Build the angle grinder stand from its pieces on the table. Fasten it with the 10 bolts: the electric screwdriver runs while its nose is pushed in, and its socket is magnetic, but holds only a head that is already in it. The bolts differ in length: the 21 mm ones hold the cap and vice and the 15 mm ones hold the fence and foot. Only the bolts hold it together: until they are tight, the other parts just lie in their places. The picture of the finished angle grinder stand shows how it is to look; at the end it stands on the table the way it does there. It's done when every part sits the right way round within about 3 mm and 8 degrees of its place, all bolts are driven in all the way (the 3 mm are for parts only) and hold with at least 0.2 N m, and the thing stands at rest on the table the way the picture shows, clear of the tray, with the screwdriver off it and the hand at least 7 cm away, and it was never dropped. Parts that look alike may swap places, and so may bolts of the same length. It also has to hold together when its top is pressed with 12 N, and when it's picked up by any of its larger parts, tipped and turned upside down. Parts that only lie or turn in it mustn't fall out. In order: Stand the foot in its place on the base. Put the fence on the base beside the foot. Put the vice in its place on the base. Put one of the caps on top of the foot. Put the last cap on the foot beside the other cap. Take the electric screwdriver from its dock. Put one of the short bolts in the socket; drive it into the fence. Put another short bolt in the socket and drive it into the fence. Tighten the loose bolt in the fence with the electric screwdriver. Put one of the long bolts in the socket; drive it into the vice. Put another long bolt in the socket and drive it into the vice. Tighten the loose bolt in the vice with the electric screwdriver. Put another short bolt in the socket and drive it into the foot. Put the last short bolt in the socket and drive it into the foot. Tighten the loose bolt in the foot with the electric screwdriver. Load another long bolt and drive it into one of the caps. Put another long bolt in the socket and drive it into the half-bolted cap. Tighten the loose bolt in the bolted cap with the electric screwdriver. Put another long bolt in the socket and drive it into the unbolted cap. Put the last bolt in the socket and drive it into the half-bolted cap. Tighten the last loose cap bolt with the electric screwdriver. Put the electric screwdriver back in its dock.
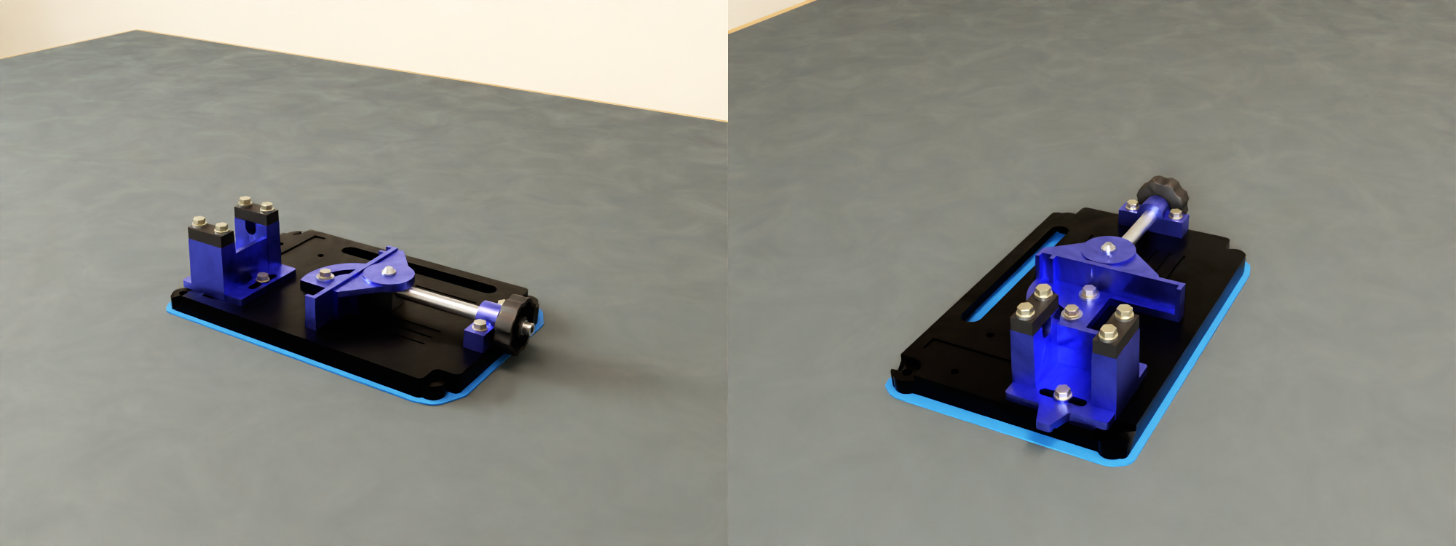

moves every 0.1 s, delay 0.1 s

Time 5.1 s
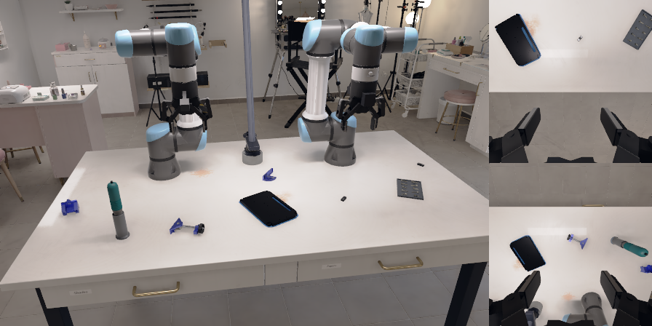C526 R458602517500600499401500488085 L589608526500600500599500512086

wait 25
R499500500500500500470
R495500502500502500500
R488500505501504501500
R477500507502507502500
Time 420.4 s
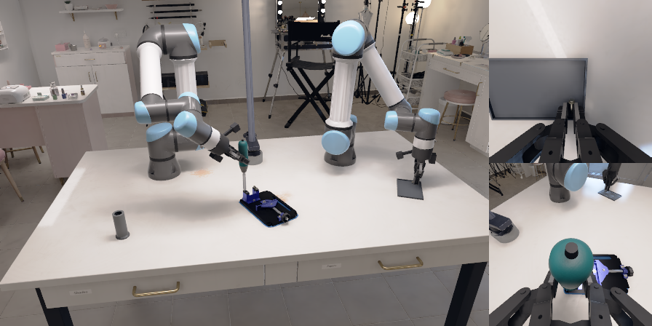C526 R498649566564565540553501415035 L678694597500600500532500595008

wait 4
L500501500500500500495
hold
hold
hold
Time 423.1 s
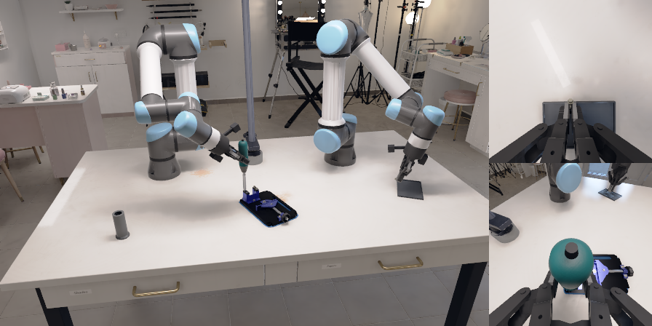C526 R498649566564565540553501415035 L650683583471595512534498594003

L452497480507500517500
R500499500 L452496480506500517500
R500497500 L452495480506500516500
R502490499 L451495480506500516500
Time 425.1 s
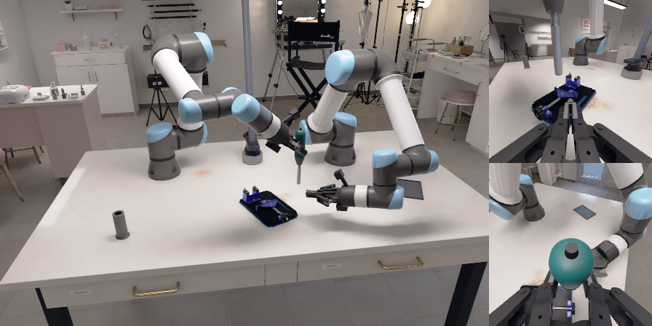C526 R548631542564566540553500415035 L555674542409514539540500592003

R508508504499500500500 L492502502
R505506503
R503503502
L500500500
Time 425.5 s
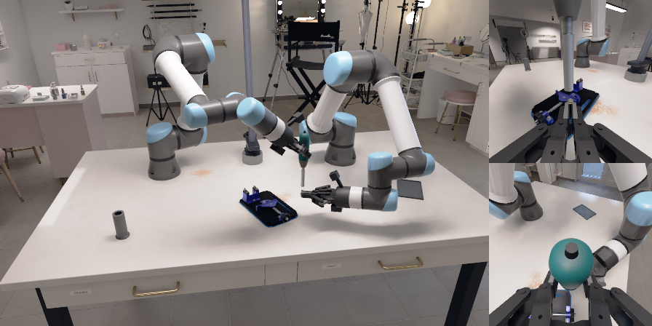C526 R550634543563567539553499415035 L553674542409513539539500592003

hold
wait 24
R500501500
R500503501
R499506501
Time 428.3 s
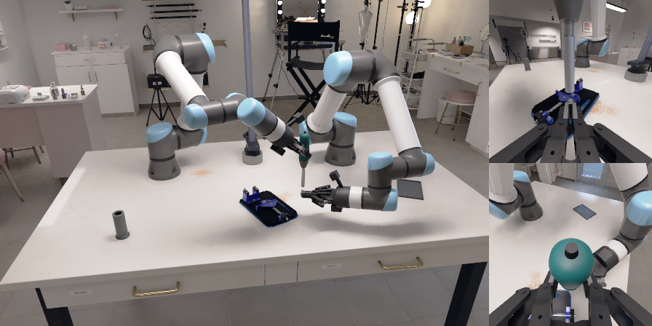C526 R550634543563567539553499415035 L553674542409513539539500592003

R499507500
R499507500
R500506500
R500504500
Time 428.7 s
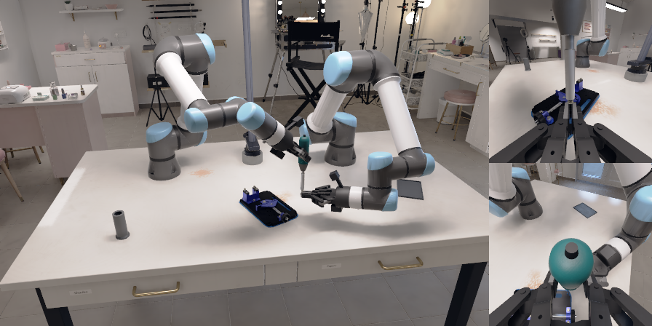C526 R550638543564567539553499415035 L553674542409513539539500592003

R500503500
R499503500
R500505500
R500505500
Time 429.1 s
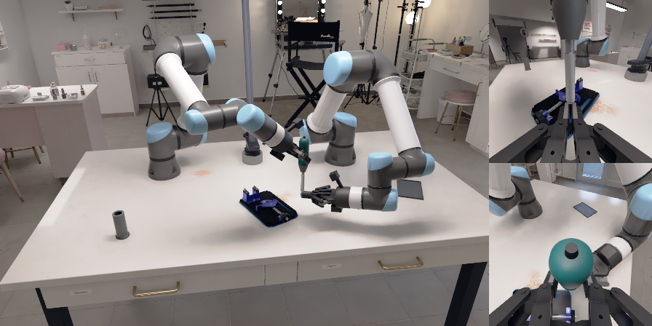C526 R550639543564566539553499415035 L553675542409513539539500592003

R500505500
R500504500
hold
R500502500
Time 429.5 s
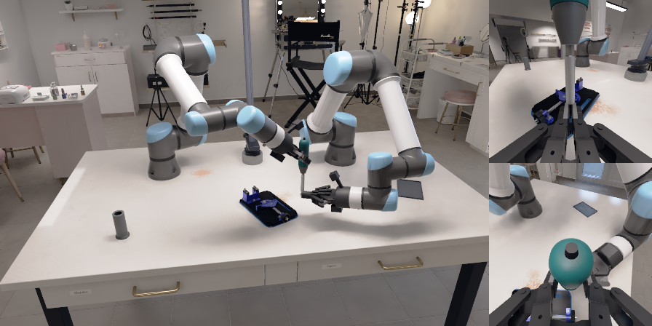C526 R550640543564566539553499415035 L553675542409513539539500592003

R500500500
R500499500
R500499500
R500499500
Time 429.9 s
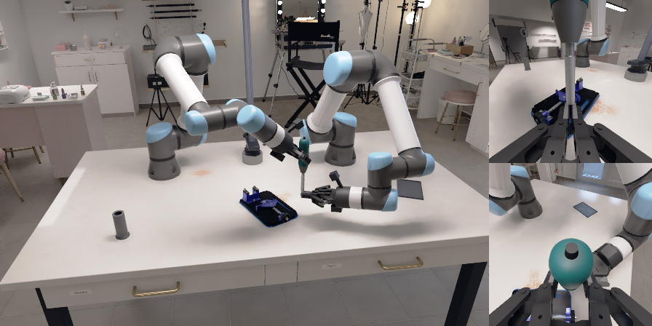C526 R550639543564566539553499415035 L553674542409513539539500592003

hold
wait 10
L500500500500500500514
L500500500500500500508
hold
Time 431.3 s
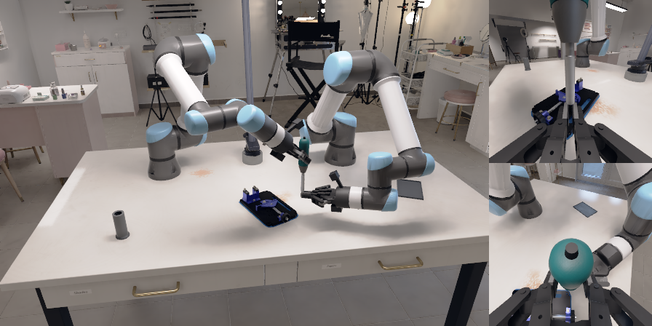C526 R550639543564567539553499415035 L553674542409513539539500592019

hold
hold
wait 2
L502500499
L504500497
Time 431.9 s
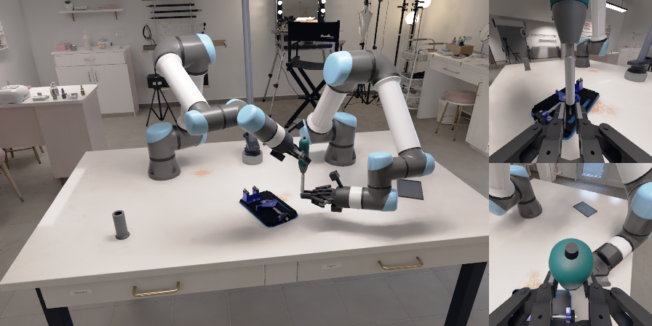C526 R550639543563567539553499415035 L553674542409513539539500592014

L509498494
R499499500 L515496492499500498540
R494500503 L522492488497500494540
R487500506 L529487485495500490540
